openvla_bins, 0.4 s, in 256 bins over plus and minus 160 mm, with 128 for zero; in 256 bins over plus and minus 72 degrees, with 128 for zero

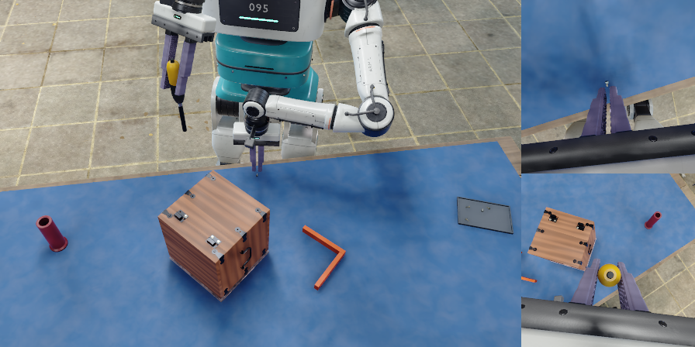R -193 -193 1009, -24 86 45, -85 -41 33, 30. L -11 -22 1383, 0 62 78, -100 -4 3, 7. Base. Camera 1091, 1 -63 -78

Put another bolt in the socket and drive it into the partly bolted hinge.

128 128 128 128 128 128 0 128 129 129 128 128 128 17 128 128 128
